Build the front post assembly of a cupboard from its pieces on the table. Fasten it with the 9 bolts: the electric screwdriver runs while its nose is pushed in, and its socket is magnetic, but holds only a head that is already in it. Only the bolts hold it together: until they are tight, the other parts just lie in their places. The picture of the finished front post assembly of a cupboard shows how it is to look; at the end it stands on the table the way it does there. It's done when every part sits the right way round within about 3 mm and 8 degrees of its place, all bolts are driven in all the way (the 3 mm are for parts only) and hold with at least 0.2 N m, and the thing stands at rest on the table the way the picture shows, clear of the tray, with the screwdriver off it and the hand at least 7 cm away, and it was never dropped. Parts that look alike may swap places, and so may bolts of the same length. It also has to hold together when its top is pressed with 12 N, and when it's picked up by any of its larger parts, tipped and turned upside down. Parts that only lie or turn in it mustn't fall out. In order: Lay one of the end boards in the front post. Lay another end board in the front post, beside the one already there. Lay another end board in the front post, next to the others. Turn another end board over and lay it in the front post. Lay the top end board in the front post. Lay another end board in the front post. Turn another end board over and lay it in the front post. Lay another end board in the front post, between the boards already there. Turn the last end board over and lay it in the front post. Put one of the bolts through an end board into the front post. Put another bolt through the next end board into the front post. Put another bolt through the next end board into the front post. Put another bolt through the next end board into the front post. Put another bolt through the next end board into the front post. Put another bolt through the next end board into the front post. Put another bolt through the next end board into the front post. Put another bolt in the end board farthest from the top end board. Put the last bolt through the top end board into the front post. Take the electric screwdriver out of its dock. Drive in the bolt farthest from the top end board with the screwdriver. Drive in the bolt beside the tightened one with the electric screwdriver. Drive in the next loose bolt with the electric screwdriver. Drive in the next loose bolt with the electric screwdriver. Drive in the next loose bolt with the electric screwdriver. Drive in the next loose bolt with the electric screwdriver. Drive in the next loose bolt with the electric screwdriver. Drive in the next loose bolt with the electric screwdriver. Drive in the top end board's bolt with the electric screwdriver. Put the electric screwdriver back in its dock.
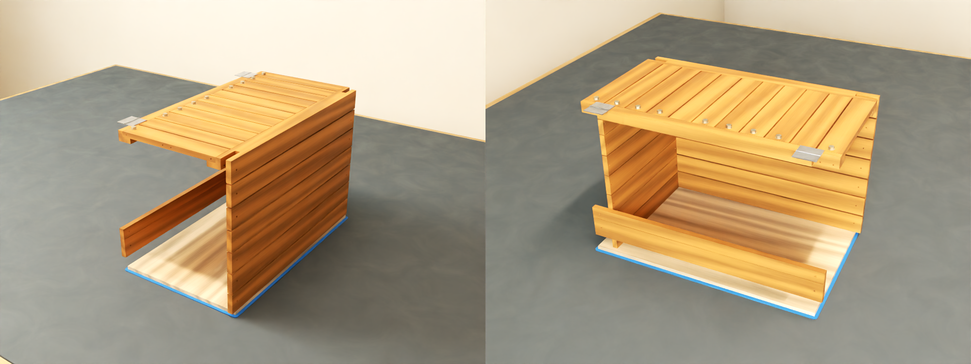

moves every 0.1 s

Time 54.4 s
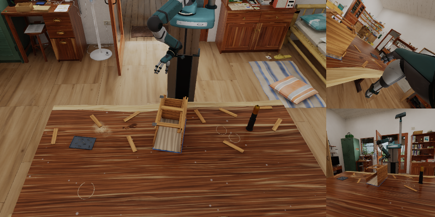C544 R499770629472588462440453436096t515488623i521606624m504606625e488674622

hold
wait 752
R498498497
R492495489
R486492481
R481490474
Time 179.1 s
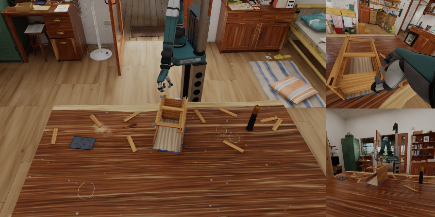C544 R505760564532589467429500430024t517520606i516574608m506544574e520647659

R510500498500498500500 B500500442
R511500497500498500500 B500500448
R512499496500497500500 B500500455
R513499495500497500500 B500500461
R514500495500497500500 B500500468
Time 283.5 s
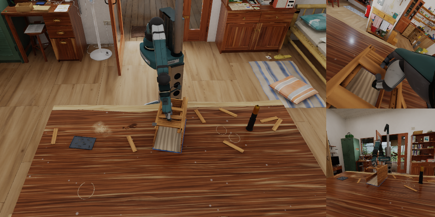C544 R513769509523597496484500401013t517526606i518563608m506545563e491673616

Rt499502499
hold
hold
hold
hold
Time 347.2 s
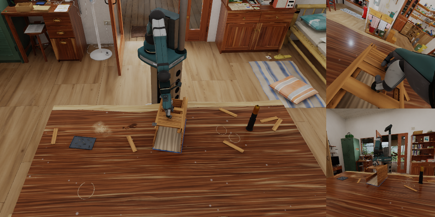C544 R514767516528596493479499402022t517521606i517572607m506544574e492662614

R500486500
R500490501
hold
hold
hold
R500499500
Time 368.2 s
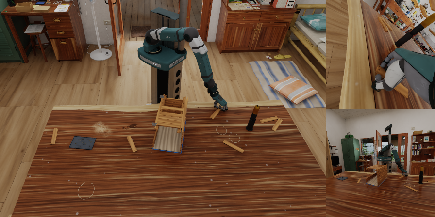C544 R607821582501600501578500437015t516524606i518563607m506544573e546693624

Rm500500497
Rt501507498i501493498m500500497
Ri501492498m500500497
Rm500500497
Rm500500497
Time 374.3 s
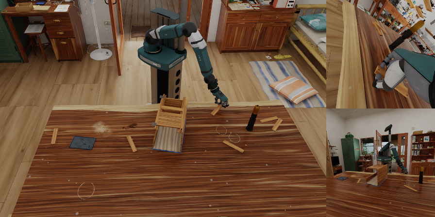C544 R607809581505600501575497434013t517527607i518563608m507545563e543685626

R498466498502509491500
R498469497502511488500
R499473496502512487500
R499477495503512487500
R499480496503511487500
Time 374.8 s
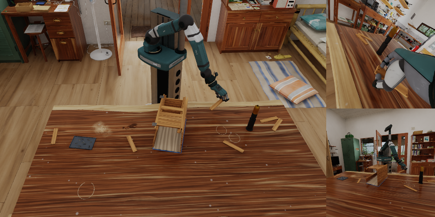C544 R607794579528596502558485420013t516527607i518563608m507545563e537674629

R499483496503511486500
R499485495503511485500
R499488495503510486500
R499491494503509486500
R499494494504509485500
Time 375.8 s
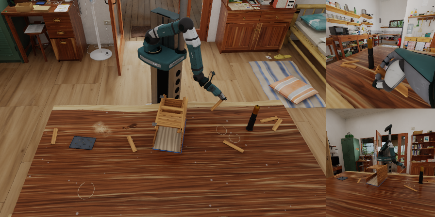C544 R608786574574567496516476404013t516527607i518563608m507545563e537678625

R498502495504506484500
R498502495504506484500
R499502495505505483500
R499503495505505483500
R499503495505504483500
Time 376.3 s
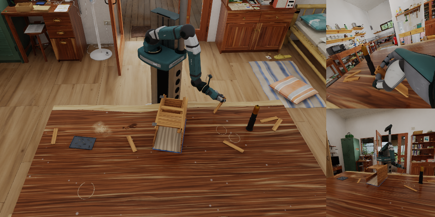C544 R608786571591542492499482402013t516527607i518563608m507545563e540687621

R500502494505504483500
R500502495505503483500t500504497
R500503495505502483500
R499503495504502483500
R499502495504501483500
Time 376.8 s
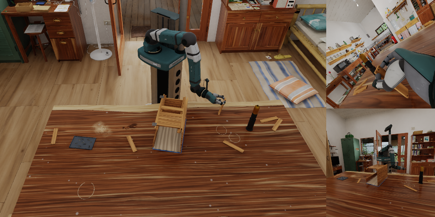C544 R609786568599512490491491401012t517527607i518563608m507545563e543699617

R499502495504501484500t499504497
R499502495504500486500
R500502496503500489500
R500501497502500492500
R500501498502500495500
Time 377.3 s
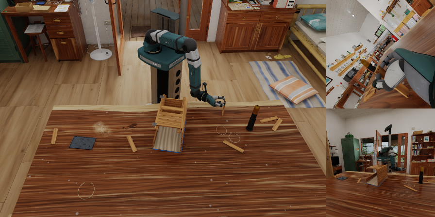C544 R609786566599492490489499401012t517527607i518563608m507545563e544708616

hold
hold
hold
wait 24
R498504501500500499500
R496509502
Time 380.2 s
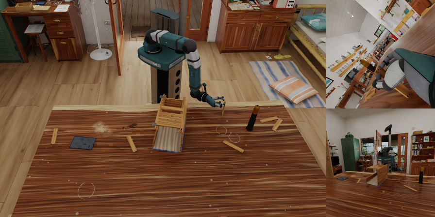C544 R608787566599490490489500401012t517527607i518563608m507545563e544709615

R490509502500501501500
R483506502500502502500t499503499i501492496
R475507503500503504500t500501499i501497499
R469511506501503507500t500499500i500501500
R467517507501504511500
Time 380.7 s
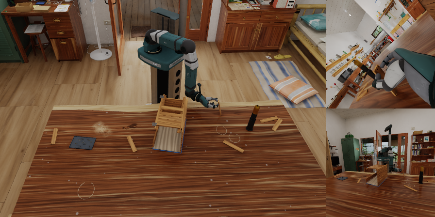C544 R596793568599499485485500401013t517526607i518563608m507545563e542709613

R469520507502503514500
R473522506502503516500t500502500i500502500m500499504
R477522503503502517500m500499505
R483522501503501517500t500502499
R487520501503500518500m500500502
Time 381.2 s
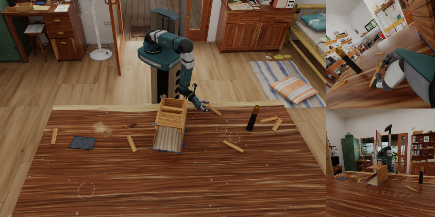C544 R584806570594529482481500402012t517528607i518566608m506544567e538706610

R490517501502499517500
R491514501502498516500
R494512500502498514500
R496510498502498512500
R497509498501497512500
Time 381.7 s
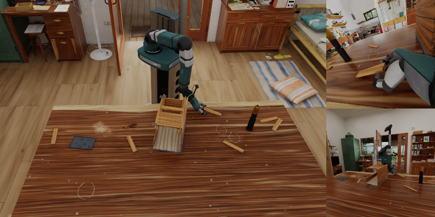C544 R580814570584553487485499401012t517528607i518566608m506544568e536701610

R497508498501497512500
R497507498501497511500
R497507498502497511500
R498507498502497509500
R499504498501498507500t500495500i499505500
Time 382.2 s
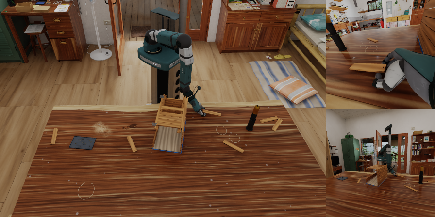C544 R578818570573568493491500400012t517528607i518566608m506544568e534698610

R499502498500498504500t500493501i499507499m500500503
Rt500496500i499504500m500500505
R496500499500501500500t498493500i499507500
R493500499i499505500m500500503
R489499501500502500500t499496500
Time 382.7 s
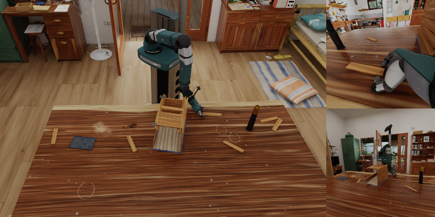C544 R576819569572569493491500400027t515518607i516576608m506544573e533697609

R486499502500502500500m500500501
R489499501m500500501
R495500500
hold
hold
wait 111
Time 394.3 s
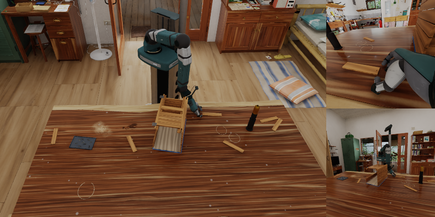C544 R573819570571570492489500401027t516518607i516576608m506544574e532697608

R500499500500499501500
R501496500499498503500
R502494499498496504500
R504495499496494507500
R506497499495492509500
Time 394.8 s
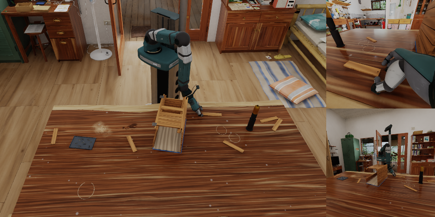C544 R574817569566575494496495400027t516518607i516576608m506544574e531694609

R506498500494491511500
R506498500494490511500
R507498499494489511500
R507498499493489512500t500499500i500501500
R507498500493489512500
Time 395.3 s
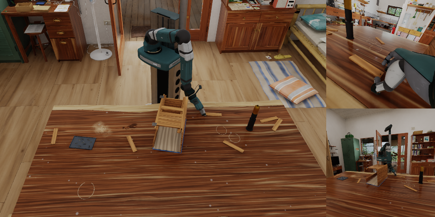C544 R576817569549587495518485403028t516517607i516577608m506544574e532691611

R507498500494489511500
R507498500494489511500
R507498499494489511500
R507498500494489511500
R507498501494489510500
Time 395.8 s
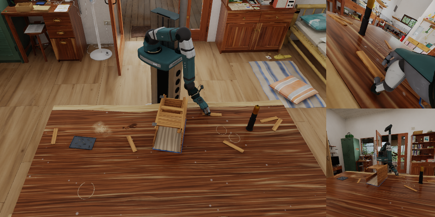C544 R579816569531595494541481411029t516517607i516577608m506544574e533688613

R506498501494489509500
R506499501495490508500
R505500500496492507500
R504502500497495505500
R502506500499497503500
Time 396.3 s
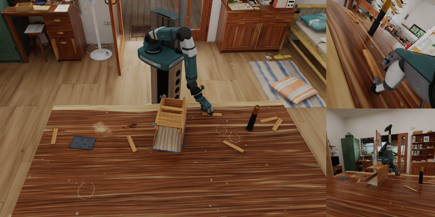C544 R582817568520598490556481419029t516517607i516577608m506544574e534687615

R500508497
R498505487500501500500
R498502478500503500500
R499500474500504500500
R500500473500503500500
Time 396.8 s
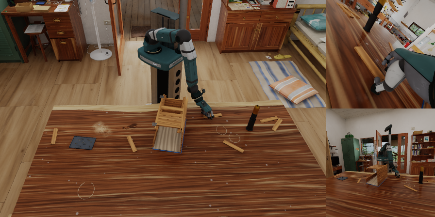C544 R581819559519598490553481417029t516517607i516577608m506544574e533691612

R501500475499503500500
R503499481500502500500
R507499494504502500500
R511500506507502500500
R513501511508502501500
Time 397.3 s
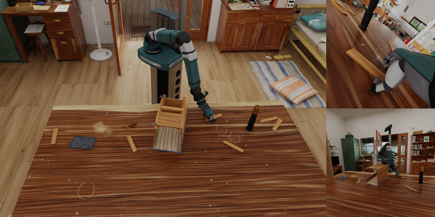C544 R585819555518598496550487414029t516517607i516577608m506544574e533693611

R515501512508501502500
R515502511509501502500
R514503510508502501500
R509504507505502501500
R505504504
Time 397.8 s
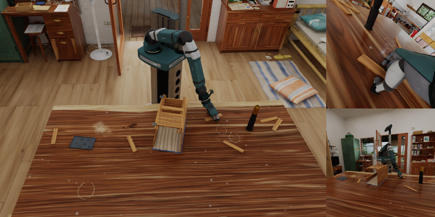C544 R591821560516598508548499412029t516517607i516577608m506544574e536694613

R502503502501500500500
hold
hold
Rt501499500
hold
hold
Rt502499500
hold
hold
hold
Rt501499500
hold
Rt501498500
hold
hold
hold
Rt500499500
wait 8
Rt499499501
Rt500503500i501495500
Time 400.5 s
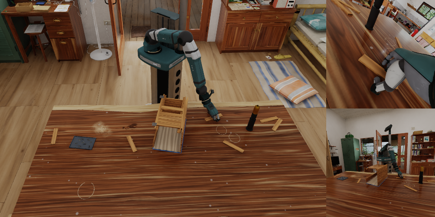C544 R592821560516598509548500412029t516517607i516577608m506544574e536694613

Rt501512500i501488500
Rt501513500i501488500
Ri501490500
hold
Rt499495500i500499499
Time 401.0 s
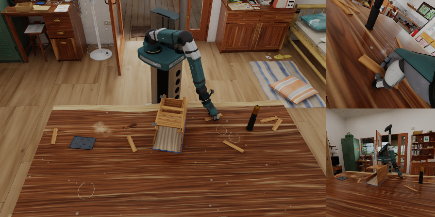C544 R592821560516598509548500412012t518527607i517565609m506544574e536694613

Rt499495499i501497498m500500498
Rt499498498i501495497m500500497
Rt500501499i501496498m500500497
Rt500505499i500495499m500500497
Rm500500497
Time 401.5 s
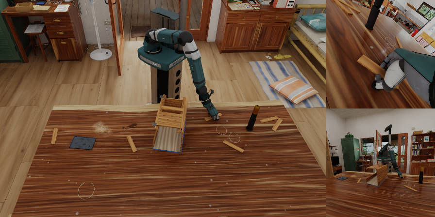C544 R591821560516598509548500412013t517525606i518563607m507544571e536694613

Rm500500497
Ri501494498m500500497
Rm500500497
Rm500500497
Rm500500497
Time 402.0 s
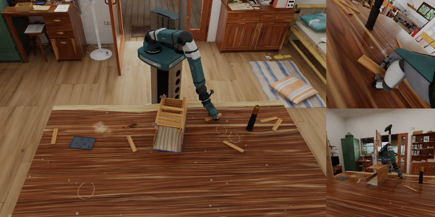C544 R591821561516598508548500412012t517526606i518563608m507544566e536694613

hold
Rm500501498
hold
hold
hold
Ri501493497
hold
hold
hold
hold
hold
Rt500502498
hold
Rt501502499
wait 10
R500499499
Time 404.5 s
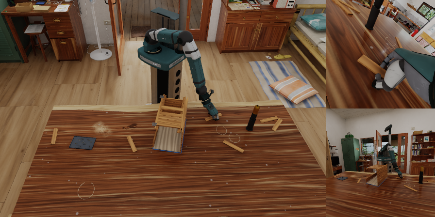C544 R591821561516598508548500412013t518526607i518563608m507545563e536694613

R500496499
R499493499t500503498
R499488500
R498483500500500500500
R497476498
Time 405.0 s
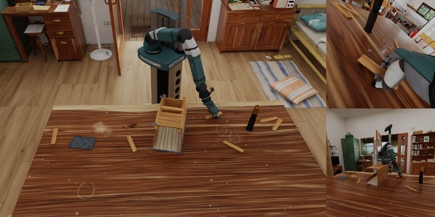C544 R591815560516598508548500412013t519526607i518563608m507545563e535690614

R494468496500501500500
R490460495500503500500
R487453493501503500500
R486450490501504500500
R486450489500504500500
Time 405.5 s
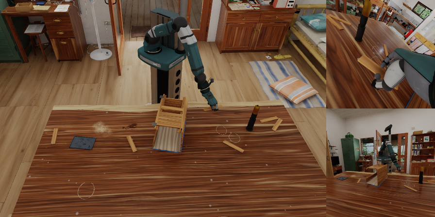C544 R585791556517598508543500410013t519526607i518563608m507545563e527674619

R485451490500504500500
R485451492500503500500
R484450492500504500500
R484450491501504500500
R480453490501505500500
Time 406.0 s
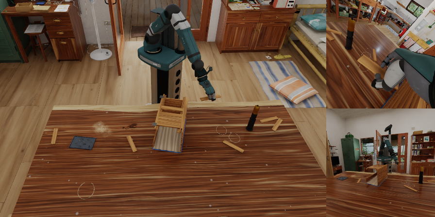C544 R577765552518598507536500407013t519526607i518563608m507545563e515658628

R474459487500506500500t499503498
R467468485500508499500
R461476482501510499500
R455486481501511499500
R451494481500511499500
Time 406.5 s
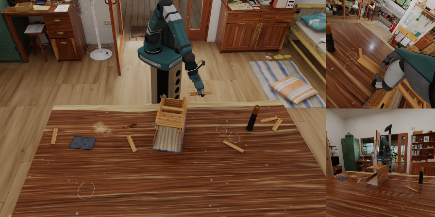C544 R557752544521598504520500402013t518526607i518563608m507545563e504651633

R449499484500512499500
R447502486500512499500
R447507488500512499500
R447512490500512499500
R451516494500511499500
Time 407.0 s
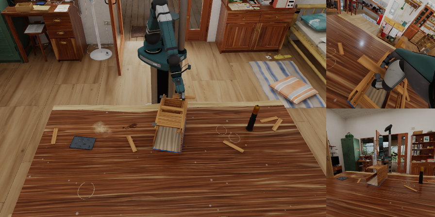C544 R530755538525597499498500400013t518526607i518563608m507545563e496649633

R458518497500509499500
R466518498500507499500
R474516498500506500500
R483515499t498502498
R492514499
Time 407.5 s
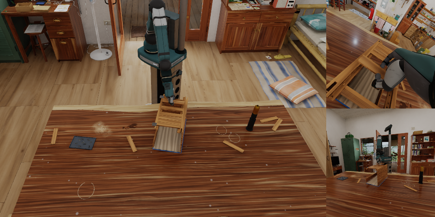C544 R517764538525597497487500401013t518526607i518563608m507545563e492650629

R498510499
Rt499503498
hold
R499499500
hold
hold
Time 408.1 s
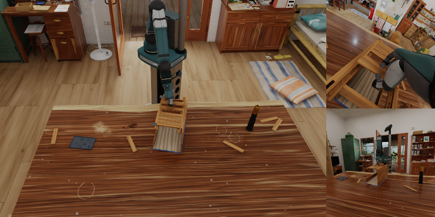C544 R517766537525597496487500401013t517526607i518563608m507545563e492651627

hold
hold
hold
hold
R500500500
hold
hold
hold
Ri501494498
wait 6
Rt500503498
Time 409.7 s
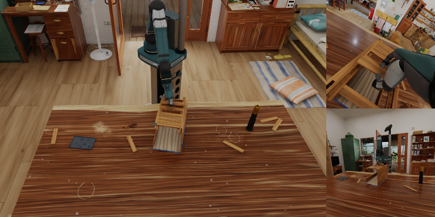C544 R517766537525597496487500401013t517526607i518563609m507545563e492651627

hold
hold
Rt500502498i501493497
R500502500500501499500
R501504500
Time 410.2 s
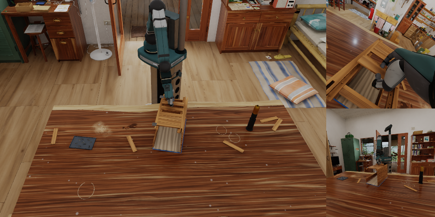C544 R517766537526597496487500401012t518527607i518563609m507545563e492652627

R501505500
R501505500
R500506501
R499506501
hold
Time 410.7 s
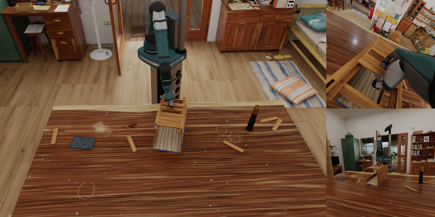C544 R517769538526597496487500401013t518526607i518563609m507545563e492653625

hold
R500500500
hold
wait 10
Rt499502498
hold
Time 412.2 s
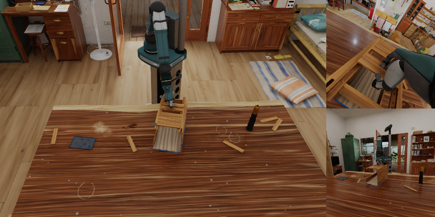C544 R517770537526597496487500401013t518526607i518563609m507545563e492653625

hold
hold
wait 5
R500499500500498501500
R500499500500498502500
hold
